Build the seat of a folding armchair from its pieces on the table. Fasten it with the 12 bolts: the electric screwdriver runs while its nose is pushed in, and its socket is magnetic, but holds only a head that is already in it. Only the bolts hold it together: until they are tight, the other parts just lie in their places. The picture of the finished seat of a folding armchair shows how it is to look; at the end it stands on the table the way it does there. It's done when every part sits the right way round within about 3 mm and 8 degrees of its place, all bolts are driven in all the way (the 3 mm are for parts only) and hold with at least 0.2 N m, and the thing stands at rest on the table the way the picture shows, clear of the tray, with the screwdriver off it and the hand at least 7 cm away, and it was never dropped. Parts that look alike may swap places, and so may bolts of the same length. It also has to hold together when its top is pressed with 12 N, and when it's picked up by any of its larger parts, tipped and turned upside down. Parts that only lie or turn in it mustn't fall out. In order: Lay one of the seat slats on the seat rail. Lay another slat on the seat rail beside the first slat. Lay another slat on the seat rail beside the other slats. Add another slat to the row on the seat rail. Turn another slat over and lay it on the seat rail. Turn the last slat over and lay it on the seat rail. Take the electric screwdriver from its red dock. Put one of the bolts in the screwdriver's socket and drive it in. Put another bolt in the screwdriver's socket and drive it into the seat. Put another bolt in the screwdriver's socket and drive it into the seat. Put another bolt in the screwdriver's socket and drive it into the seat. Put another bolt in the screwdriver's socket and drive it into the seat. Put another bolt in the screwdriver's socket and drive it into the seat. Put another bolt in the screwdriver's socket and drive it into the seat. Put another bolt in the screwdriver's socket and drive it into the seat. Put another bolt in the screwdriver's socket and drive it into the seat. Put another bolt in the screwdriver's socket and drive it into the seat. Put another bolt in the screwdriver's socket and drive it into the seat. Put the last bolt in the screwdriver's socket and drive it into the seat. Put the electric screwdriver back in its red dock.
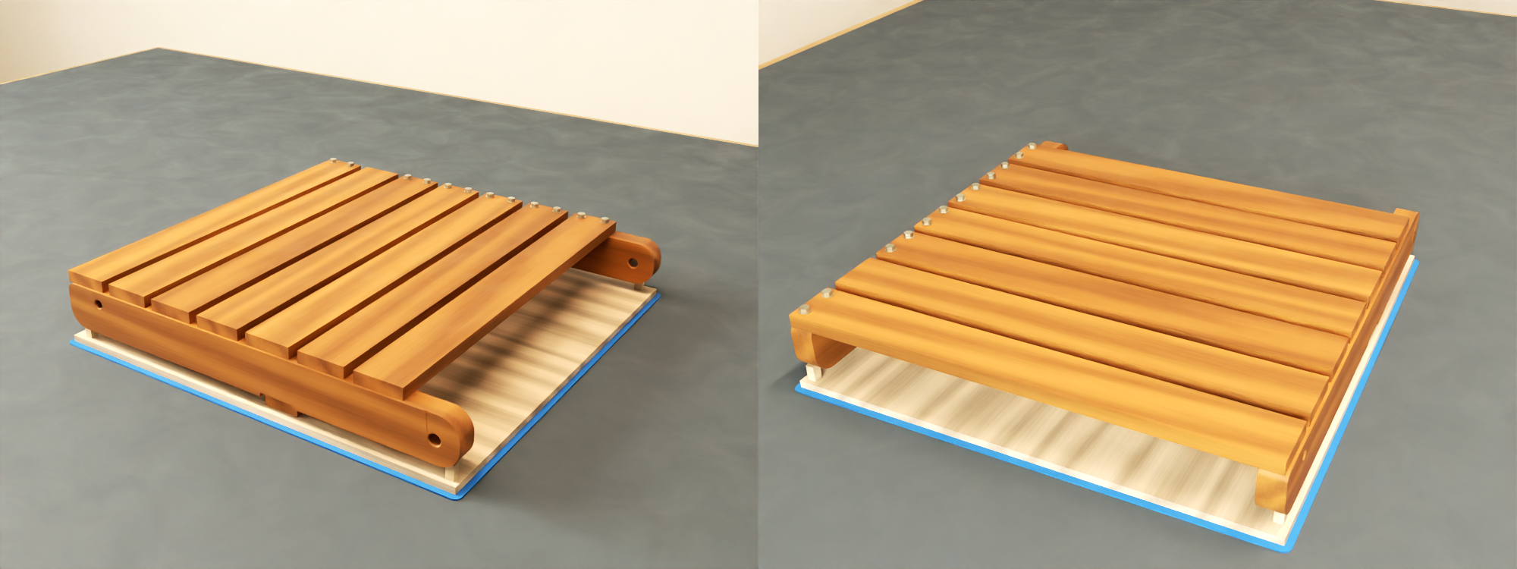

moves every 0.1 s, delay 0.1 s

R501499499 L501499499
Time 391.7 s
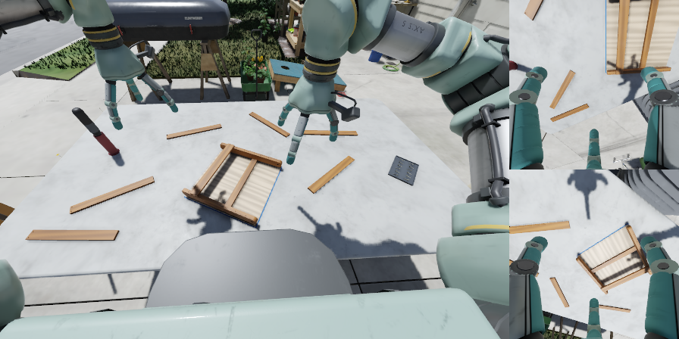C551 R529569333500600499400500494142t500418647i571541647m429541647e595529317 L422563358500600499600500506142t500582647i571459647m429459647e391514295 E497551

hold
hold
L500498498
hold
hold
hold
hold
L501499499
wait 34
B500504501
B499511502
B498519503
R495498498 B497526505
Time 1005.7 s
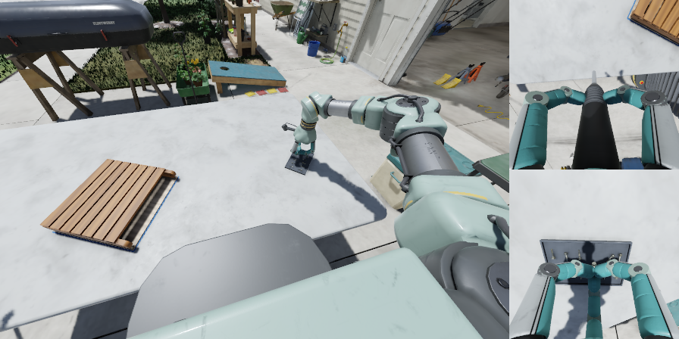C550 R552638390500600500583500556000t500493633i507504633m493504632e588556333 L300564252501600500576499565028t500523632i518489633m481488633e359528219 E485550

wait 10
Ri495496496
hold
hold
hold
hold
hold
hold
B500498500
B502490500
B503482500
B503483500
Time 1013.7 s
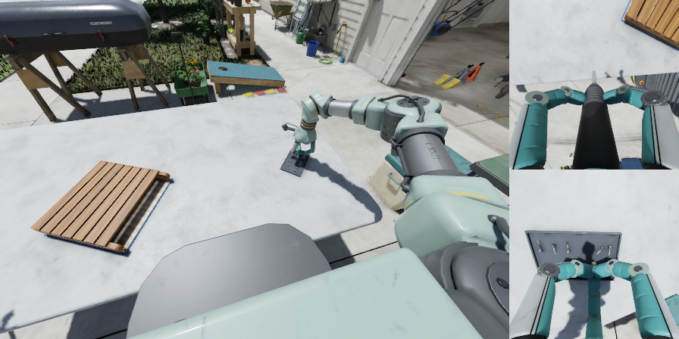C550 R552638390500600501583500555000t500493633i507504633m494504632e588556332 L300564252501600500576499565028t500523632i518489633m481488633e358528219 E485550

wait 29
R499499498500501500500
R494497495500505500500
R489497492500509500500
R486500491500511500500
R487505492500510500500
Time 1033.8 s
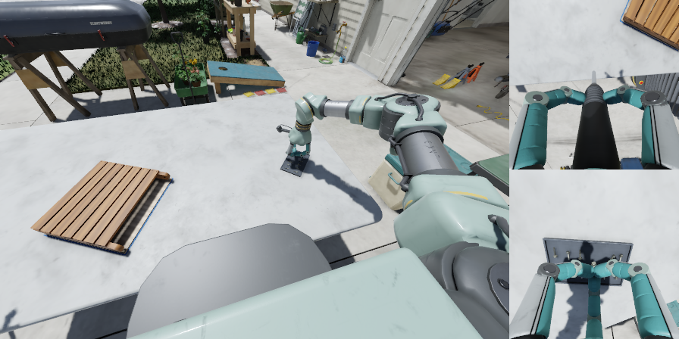C550 R547636387500600501581500559000t500492633i507504633m494504633e588555333 L303564254501600500576499565028t500522632i518489633m481488633e358529218 E485550

R470483481502495520500 L546501527500502496500
R464485477503495525500 L549501530500502495500
R461489474504494527500 L550501530500503495500
R460491473504494528500 L551499528500502495500
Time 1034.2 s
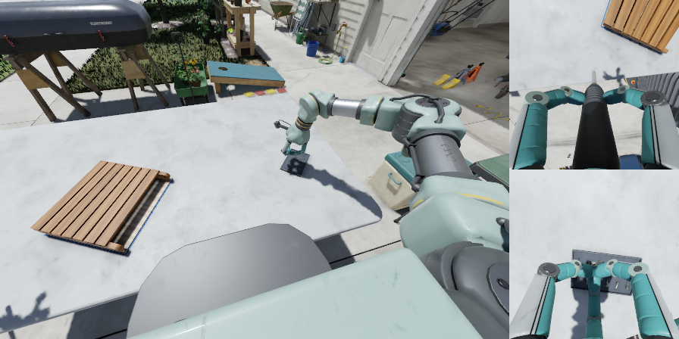C550 R536630381478597503576516564000t500492633i507504633m494504633e596555329 L318565263506600499578496563028t500522632i518489633m481488633e358532214 E485550

R460493472504494528500 L550499527500502495500
R460493473505495528500 L548499527501502494500
R459493473506495528500t500504497 L549500528501502494500m524509482
R458493473507495528500 L552500528501502494500
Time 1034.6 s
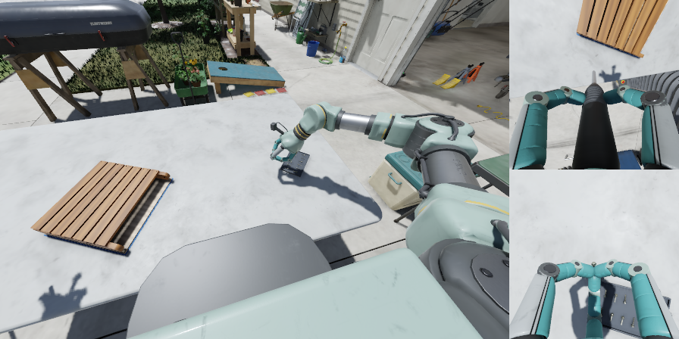C550 R519627371445583505561536570000t500492633i507504633m494504633e604564323 L336566274512599499579491561028t500522632i518489633m481488633e357534216 E485550

R456493473507496528500 L553500528500503495500
R455493474507496528500 L552500528500503495500
R454494476507496527500 L549500530501502495500
R456494478508497527500 L548501531501502494500
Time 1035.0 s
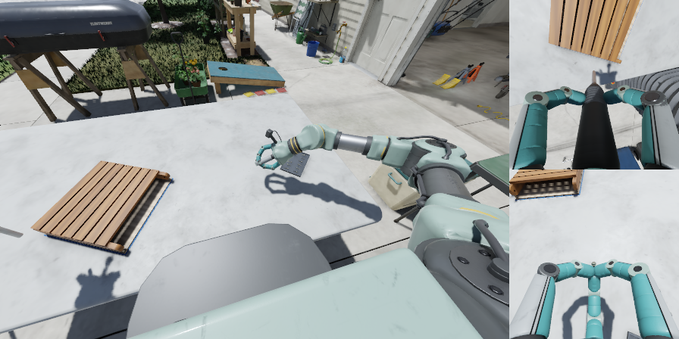C550 R501624361419558507541548577000t500492633i507504633m494504633e606576318 L355567285518598498580486558028t500522632i518489633m481488633e357534221 E485550

R458493477508498527500 L548502531501502494500
R462493476508499525500 L549503530501502494500
R471494480506499520500 L550502529501502494500
R481495486505500514500 L551501529501502494500
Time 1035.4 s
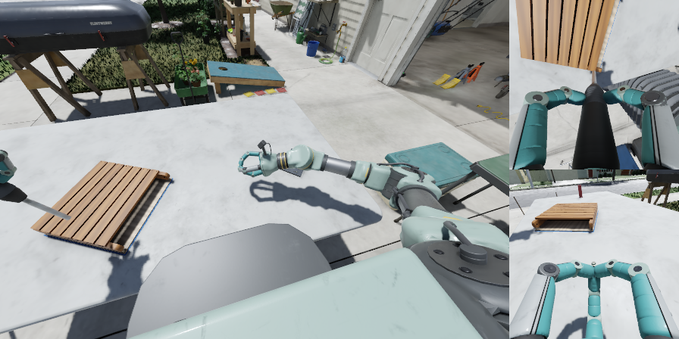C550 R484621353404526508521551583000t500492633i507504633m494504633e600596311 L373569297525597498581481556028t500522632i517489633m481488633e358534231 E485550

R491497493503500508500 L551500530501502495500
L551501531501502495500
L550501530501502495500
L549502529501502494500
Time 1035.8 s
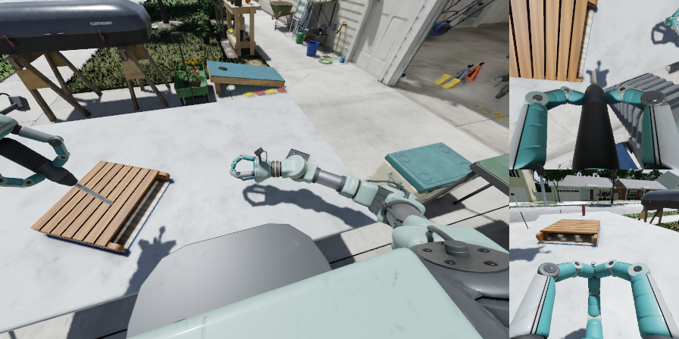C550 R479620349401513509514550586000t500492633i507504633m494504633e596606306 L392570308531595497581475553028t500522632i517489633m482488633e360534244 E485550

L548501528502502494500
L548501528502502495500
L549500529501502495500
L550501530501502495500
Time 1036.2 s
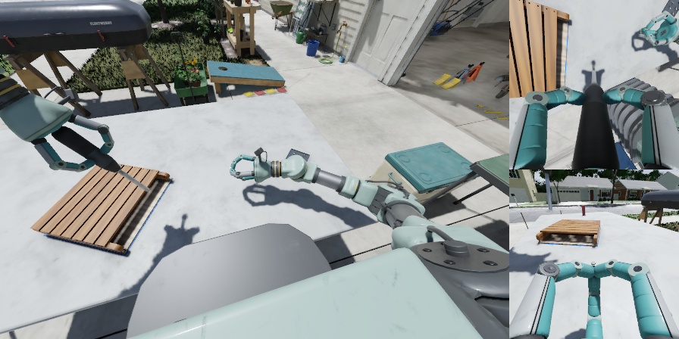C550 R478620349401513509514550586000t500492633i507504633m494504633e596606306 L410572320537593497581469551028t500522632i517489633m482488633e365536258 E485550

L549501531501502494500
L548501530501502495500
L549501529501502495500
L550500527502502495500
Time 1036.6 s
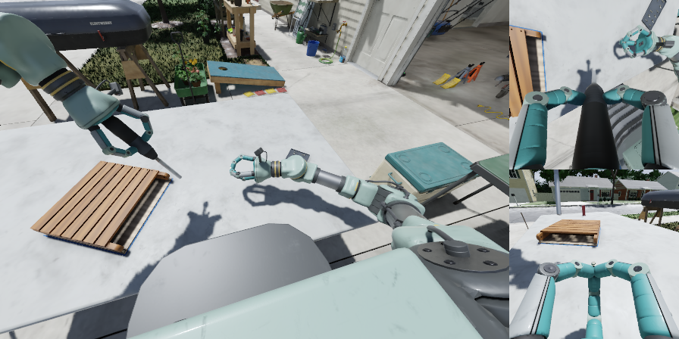C551 R478620349401513509514550586000t500492633i507504633m494504633e596606306 L428573332543590497580464548028t500522632i517489633m482488633e373538273 E485550

L550501526502502495500m523509483
L548502524501502495500i478510483
L541505521501501496500
L533507516501501497500
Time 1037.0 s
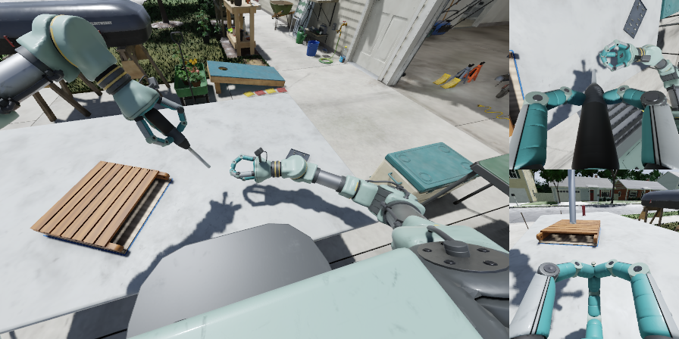C551 R478620349401513509514550586000t500492633i507504633m494504633e596606306 L445574341548588497579459546028t500522632i517488633m482488633e384541286 E485550

L520507509501500498500
L510506502
L502503499m523510483
hold
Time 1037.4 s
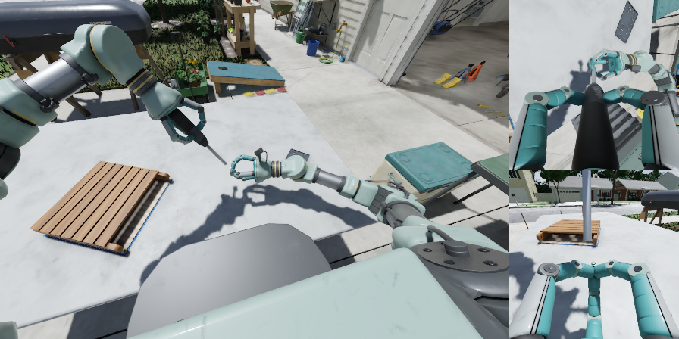C551 R478620349401513509514550586000t500492633i507504633m494504633e596606306 L457577347551586496578456545028t500522632i517488633m482487633e390544291 E485550

hold
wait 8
Lt500489493
hold
hold
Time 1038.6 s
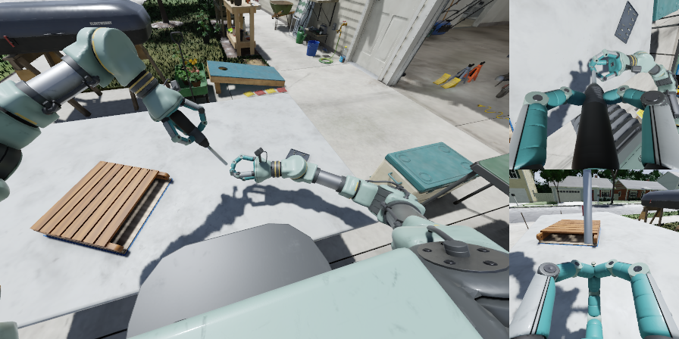C551 R478620349401513509514550586000t500492633i507504633m494504633e596606306 L457578347551586497578456545028t500522632i517488633m482487633e390544291 E485550

hold
hold
hold
hold
hold
Lm522510483
hold
hold
Li477511482
hold
hold
Li478511483
hold
hold
hold
hold
hold
Lm522511483
hold
Lt500488493i478511482
Li477511482
hold
Li478511483
hold
Li478511482
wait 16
L500498499
L501500502
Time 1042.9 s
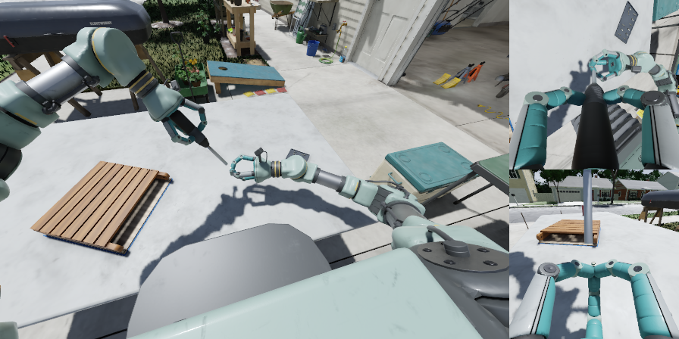C551 R478620349401513509514550586000t500492633i507504633m494504633e596606306 L457578347551586497578456545028t500522632i517488633m482488633e390544291 E485550

L502502506499501501500
L503505506
L504505503
L503505500i478512483
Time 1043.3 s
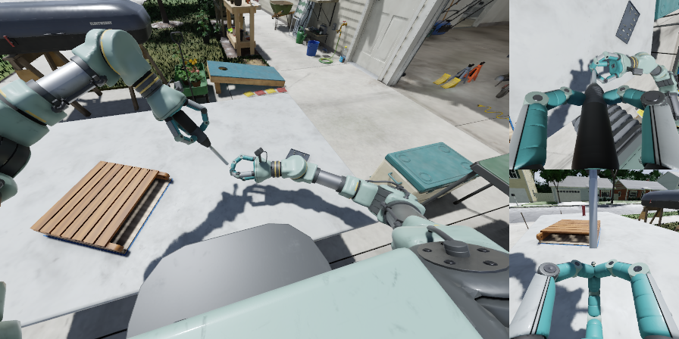C551 R478620349401513509514550586000t500492633i507504633m494504633e596606306 L458580349550586495578457544028t500522632i517488633m482488633e392544293 E485550

L503504499
L502503498
L502501498500500501500
L502500498
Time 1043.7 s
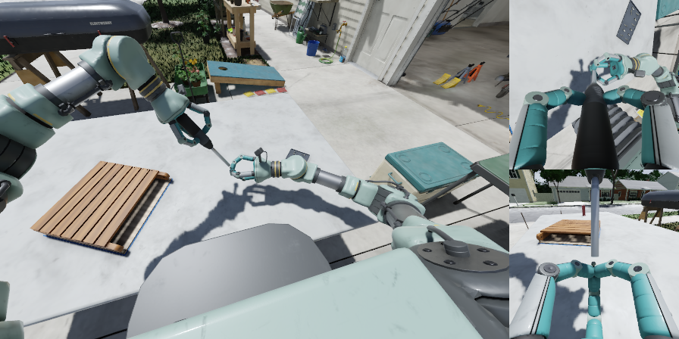C551 R478620349401513509514550586000t500492633i507504633m494504633e596606306 L459582349550586495578457544028t500522632i517489633m482488633e393546294 E485550

L502499498500500502500
R500498499 L502499498
L503498498
L503497498500500501500
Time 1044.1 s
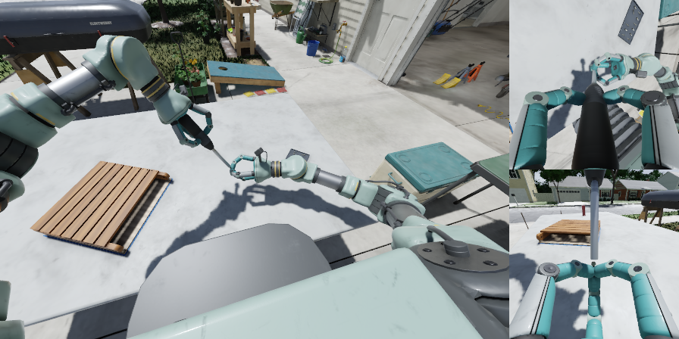C551 R478620349401513509514550586000t500492633i507504633m494504633e596606306 L459583349548587495579458544028t500522632i517489633m482488633e394545294 E485550

L503497498500500502500
L504496498501500503500m521511483
L506495498501500504500
L509493498501500507500
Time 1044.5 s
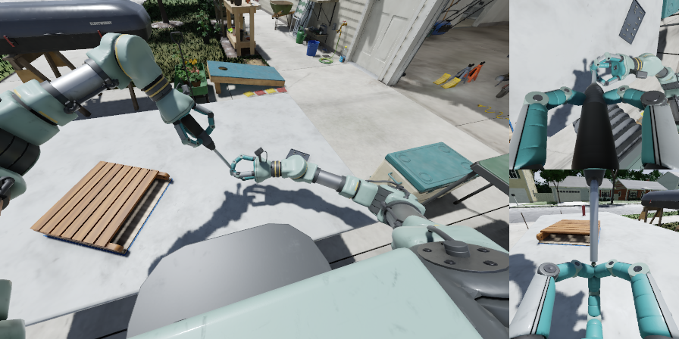C551 R478620349401513509514550586000t500492633i507504633m494504633e596605306 L461582349546589496580460544028t500522632i517489633m482488633e395544295 E485550

L511492497501500509500
L514492497501500511500
L515492497501500512500i479512483
L517492498501500513500
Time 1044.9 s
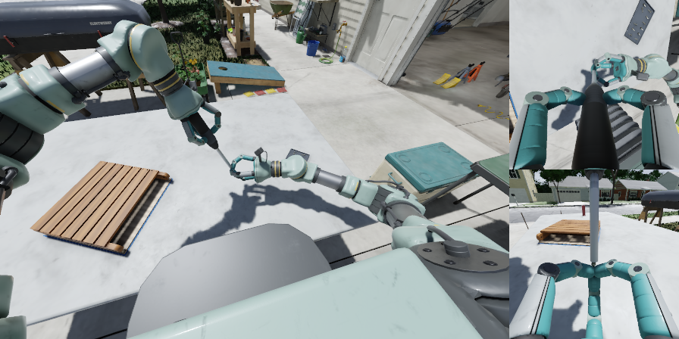C551 R478620349401513509514550586000t500492633i507504633m494504633e596605306 L465580349535594496585470544028t500522632i517489633m482488633e399539297 E485550

L517494498501500513500
L516495498501500512500m521512483
L513496498501500511500
L509496497501500509500
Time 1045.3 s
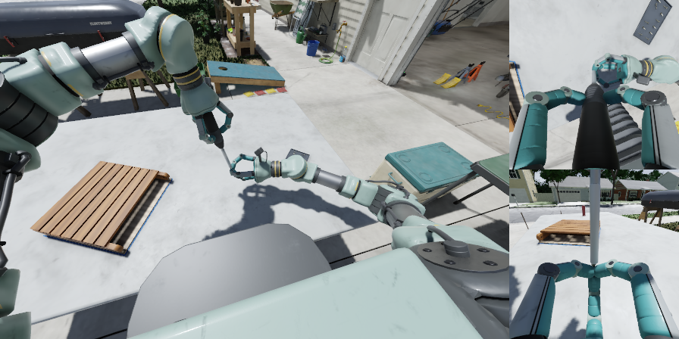C551 R478620349401513509514550586000t500492633i507504633m494504633e596605306 L471579349521598497588483544028t500522632i517489633m482488633e409532301 E485550

R499498498 L506496497501500506500
hold
L501497498
hold
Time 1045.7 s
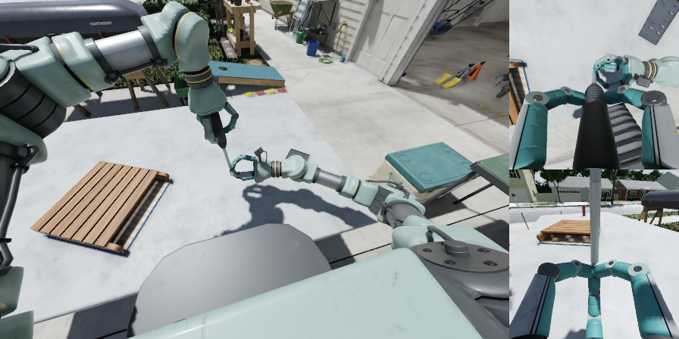C551 R478620349401513509514550586000t500492633i507504633m494504633e595605306 L473579348512599498589490544028t500523632i517489633m482488633e414528303 E485550

hold
hold
hold
hold
hold
hold
hold
Lt500487492
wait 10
L499497498
L498495498
L496494498500500499500
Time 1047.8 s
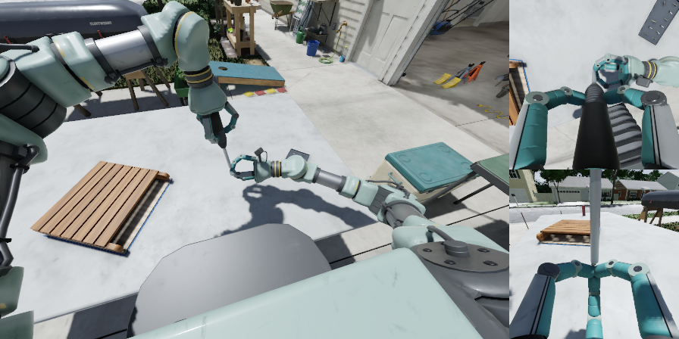C551 R478620349401513509514550586000t500492633i507504633m494504633e596605306 L474578348512599498589490544028t500522632i517489633m482488633e415528303 E485550

L491494498500500495500
L483496497500500489500m521512483
L476498498499500485500
L472499499499500483500i480512484
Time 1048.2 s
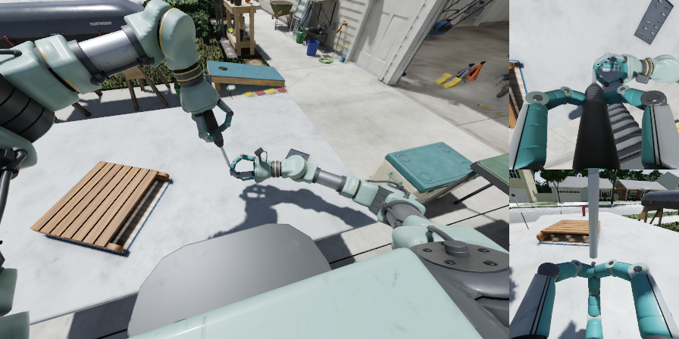C551 R478620349401513509514550586000t500492633i507504633m494504633e595605306 L469577348521598498588482544028t500522632i517489633m482488633e409529301 E485550

R499499499 L473499499499500482500
L475499498499500482500
L478499498499500485500
L483499498499500489500
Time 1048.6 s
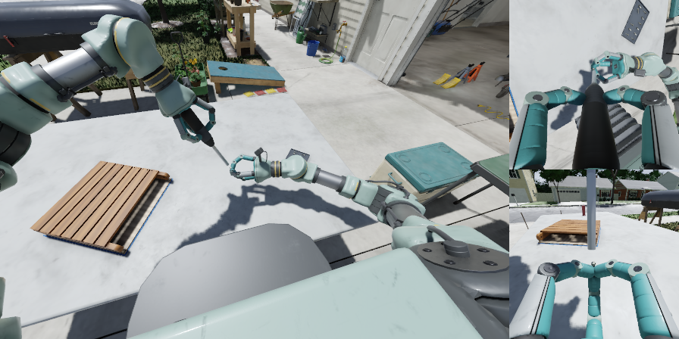C551 R479620349401513509514550586000t500492633i507504633m494504633e596605306 L460578348543590496582463544028t500522632i517489633m482488633e397538295 E485550

L489498498499500493500
L495498498
hold
Lm520513483
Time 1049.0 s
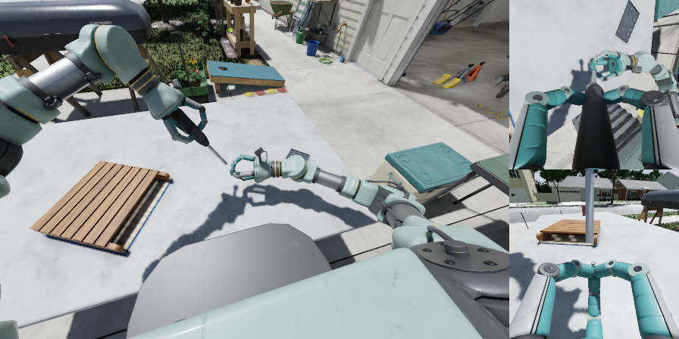C551 R479620349401513509514550586000t500492633i507504633m494504633e596606306 L457578348550586496579457544028t500522632i517489633m482488633e391542292 E485550

L500498499
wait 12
Li480513484
hold
hold
hold
hold
hold
hold
hold
hold
Lm520513484
hold
hold
hold
hold
hold
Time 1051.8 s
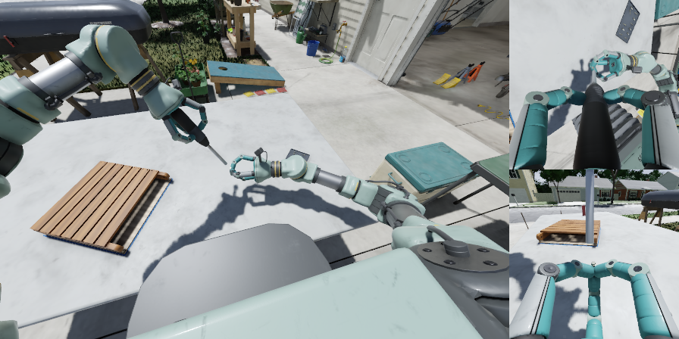C551 R478620349401513509514550586000t500492633i507504633m494504633e596606306 L457578348550587495579457544028t500523632i517489633m481488633e391542292 E485550

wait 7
Lm520514484
hold
Li481513484
hold
Lt500486491
Lm520513484
hold
hold
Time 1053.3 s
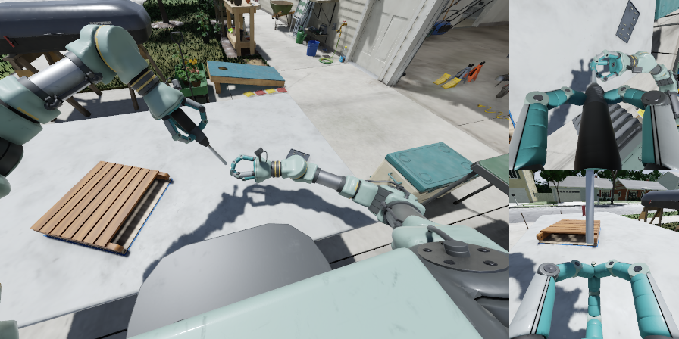C551 R478620349401513509514550586000t500492633i507504633m494504633e596606306 L457578348550587495579457544028t500523632i517489633m481489633e391542292 E485550

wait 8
Li481513484
hold
L500500499501500499500
L500503501
L500505501
L502506500
L503505499
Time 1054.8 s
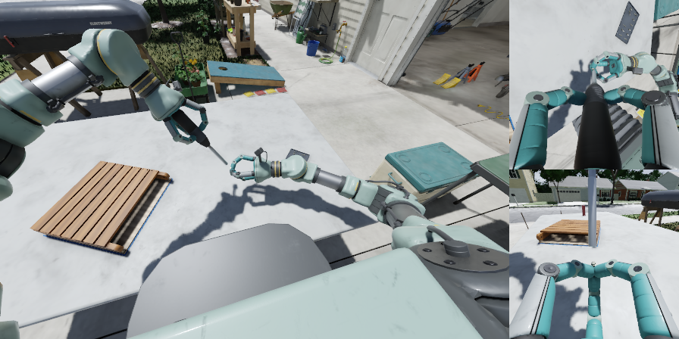C551 R478620349401513509514550586000t500492633i507504633m494504633e596606306 L457579349551586496578456544028t500523632i517489633m481489633e391544293 E485550

L504505498
L503503498
L503502498
L502501498500500501500
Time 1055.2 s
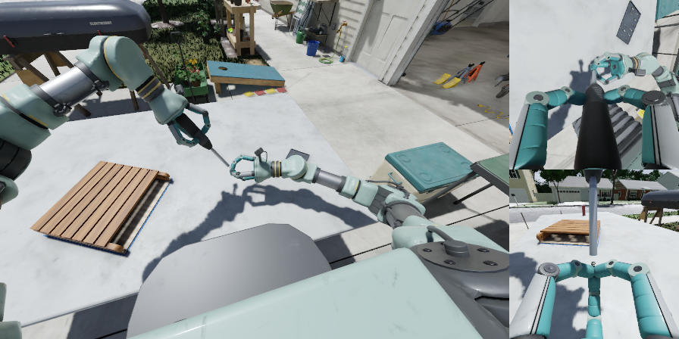C551 R478620349401513509514550586000t500492633i507504633m494504633e596606306 L458582349551586496578456544028t500523632i517489633m481489633e392545293 E485550

L502500498i481514484
L502498498500500502500
L503497498
L503497498
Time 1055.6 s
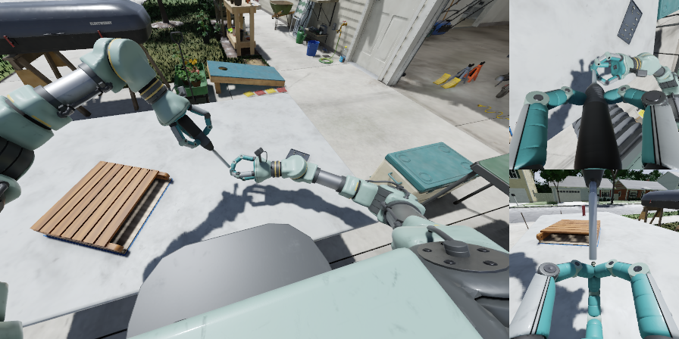C551 R478620349401513509514550586000t500492633i507504633m494504633e596606306 L459583349550587496579457544028t500523632i517490633m481489633e392546293 E485550

L503498499501500501500
L503497499501500502500
L505496498501500504500
L508494497500500506500
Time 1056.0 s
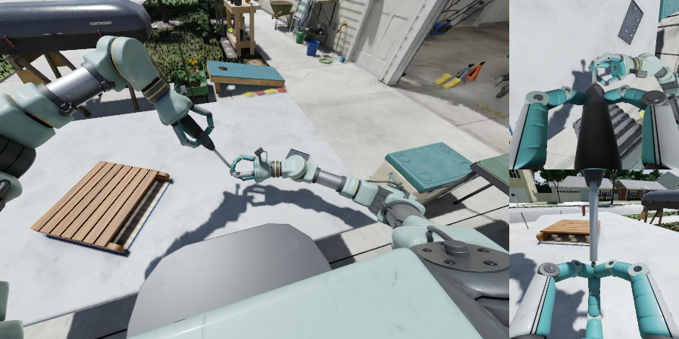C551 R478620349401513509514550586000t500492633i507504633m494504633e596606306 L460583349548588497580458544028t500523632i517490633m481489633e393545294 E485550

L512493497501500509500
L514492497501500511500
L515493498501500512500
L515493498501500513500
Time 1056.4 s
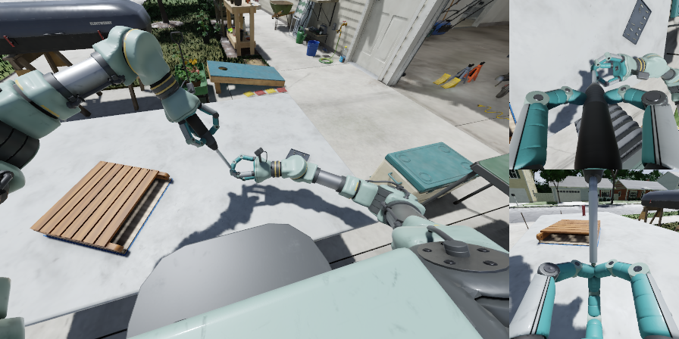C551 R478620349401513509514550586000t500492633i507504633m494504633e596606306 L464581348538592497584467544028t500523633i517490633m482489633e398540297 E485550

L516493498502500513500
L516494497502500512500
L515496497501500511500t500485490
L511497497501500509500m519513484
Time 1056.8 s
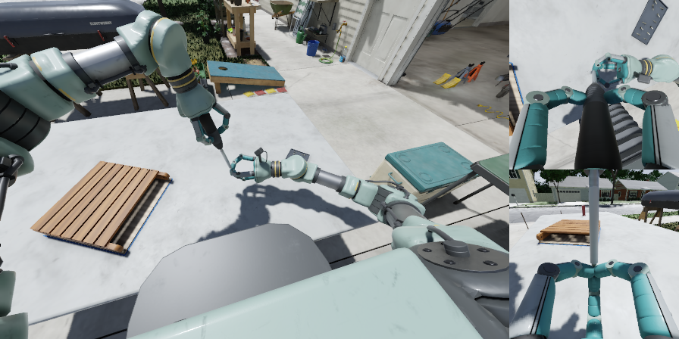C551 R478620349401513509514550586000t500492633i507504633m494504633e596606306 L470580348522597499588480543028t500524633i517490633m482489633e407532300 E485550

Rt500505497m506496496 L507497498501500507500
Ri493497495m506496495 L503497498m519514484
Rt500506496i493496494m507495494
Ri492496494m508495494 Lt500484490m520514484
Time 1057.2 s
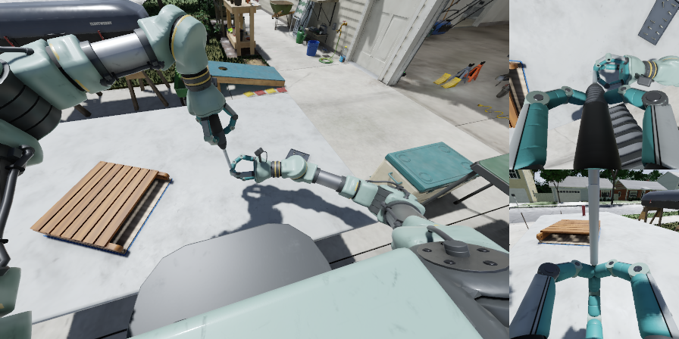C551 R478620349401513509514550586000t500493633i507504633m494504633e595606306 L473579348513599499590489543028t500524632i517490633m481489633e413528302 E485550

hold
hold
hold
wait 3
L500498500498499501500
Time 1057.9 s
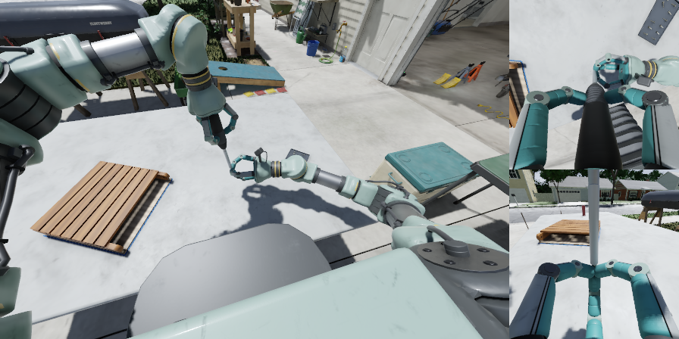C551 R478620349401513509514550586000t500493633i507504633m494504633e596606306 L473579348513599499590489543028t500524632i517490632m481490633e413528302 E485550

L502498505494497503500
L506498509492494506500
L511498509492492509500
L515498504496490512500
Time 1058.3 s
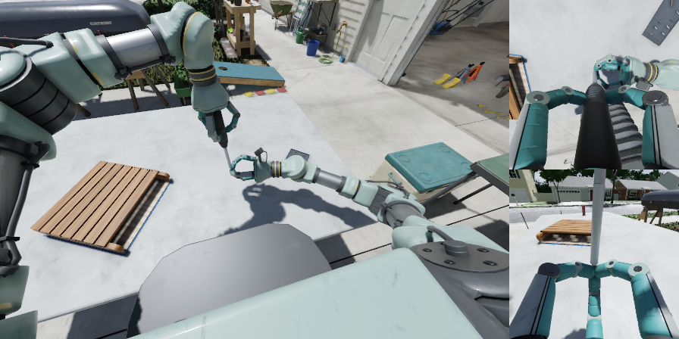C551 R478620349401513509514550586000t500493633i507504633m494504633e596606306 L475579350508599492588497548028t500524632i517490633m481490633e419527304 E485550

L517498498501489514500
R499497498 L516498490507488513500
L510498482513488509500
L502499478515488502500e477504497
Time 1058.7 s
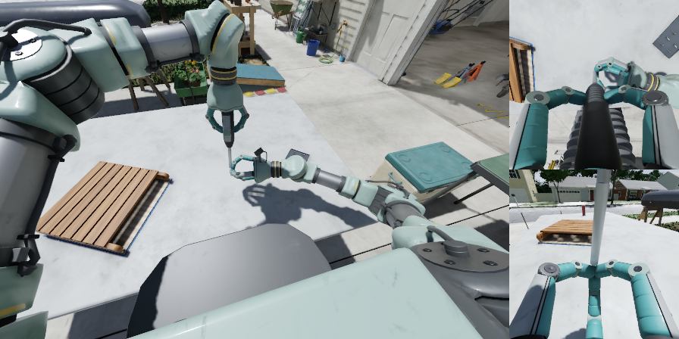C551 R478620349401513509514550586000t500493633i507504633m494504633e595606306 L480579350494600493580509559028t500524632i517490632m481490633e432523306 E485550

Rm507495494 L491499480514487494500m520513484
Rt500504497i494497496m505496496 L484499486510487489500i482513484
L479499495503487486500
Rt500505497i493496495m506496495 L481498503496488486500
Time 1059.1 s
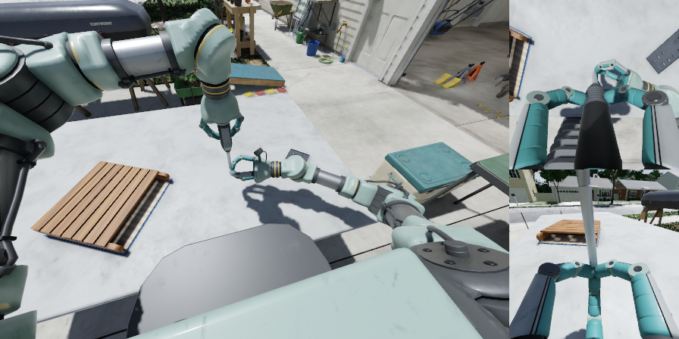C551 R478620349401513509514550586000t500493633i507504633m494504633e595606306 L478580344499599510567493573028t500524632i517490633m481490633e419526304 E485550

L486498512489487489500
Rt500504497i494497496m505496496 L495497517485487496500
L506497518485488504500
L515497513489488510500
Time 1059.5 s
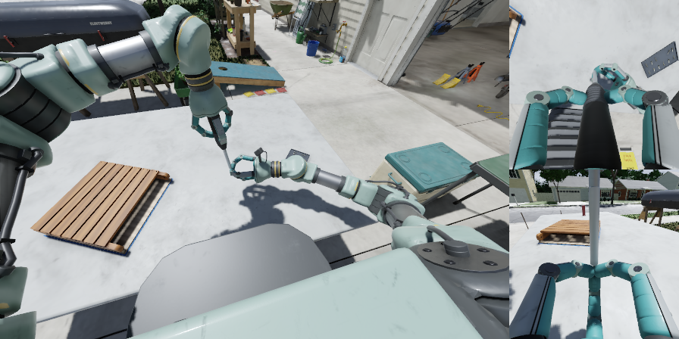C551 R478620349401513509514550586000t500493633i507504633m494504633e596606306 L474580348511599499555495584028t500524632i517491633m481490633e414531303 E485550

L520497503496488514500
L519497493504487515500i482513485
L514498484511487512500m519513485
L506498480515488506500
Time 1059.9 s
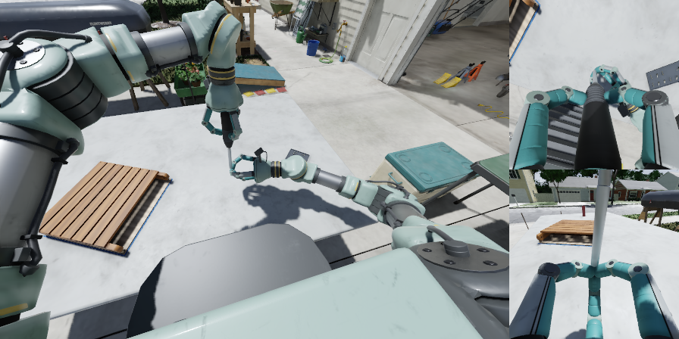C551 R478620349401513509514550586000t500493633i507504633m494504633e595606305 L480579350496600492540509591027t500524632i517491632m481490633e430526306 E485550

L495499480515488498500
L487499484512488491500
L481499492505487486500t500484490
L482498500499487486500
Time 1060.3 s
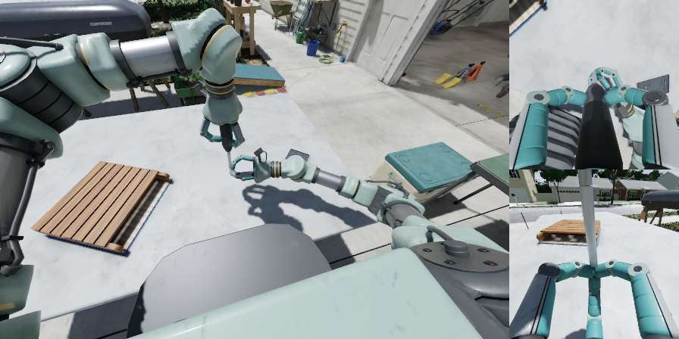C551 R478620349401513509514550586000t500493633i507504633m494504633e595606306 L479580344497599510522490597028t500524633i517491632m481490633e421527305 E485550

L490498509492487492500
L499497512490488499500
L507497508493489504500
L509496502498490505500m518513485
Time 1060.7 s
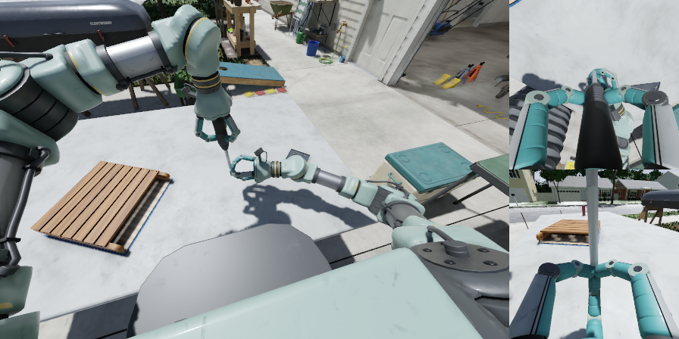C551 R478620349401513509514550586000t500493633i507504633m494504633e596606306 L476579347505600502505498600027t500524633i517491632m481490633e417531304 E485550

L505495498500494504500
L501494497
L498494498
L499494499
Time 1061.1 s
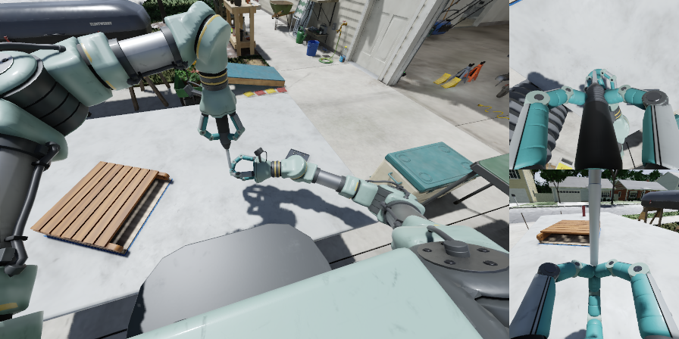C551 R478620349401513509514550586000t500493633i507504633m494504633e595606306 L478579347500600501497499600027t500524633i517491633m481490633e421529305 E485550

L500495499i483513486
hold
hold
hold
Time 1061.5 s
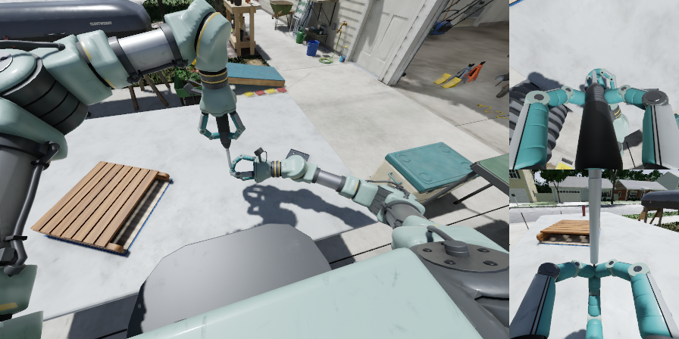C551 R478620349401513509514550586000t500493633i507504633m494504633e595606306 L478578348500600501498499600027t500524633i517491633m481490633e422528305 E485550

Lt500485490
hold
Lt500484490
hold
hold
hold
Lm518513486
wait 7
Lt500484489
hold
hold
hold
hold
hold
hold
Rt500504498i495498497m504497497
Rt500501499i498499499m502499499
Rt500499500i501500500m499500500
Rt500498500i502501500m498501500
